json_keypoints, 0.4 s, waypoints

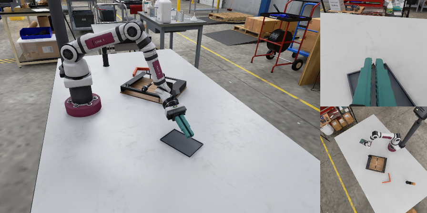R 378 -423 59, 12 -94 -33, -99 -10 -7, 6. Camera 53 -998 575, 29 81 -52, 94 -33 1
{"arm": {"points": [364.2, -310.2, 98.7, 391.1, -421.3, 59.9, 365.1, -423.9, 58.1]}}

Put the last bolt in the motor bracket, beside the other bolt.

{"arm": {"points": [377.7, -265.5, 202.0, 398.8, -379.7, 169.0, 377.1, -377.4, 156.7]}}
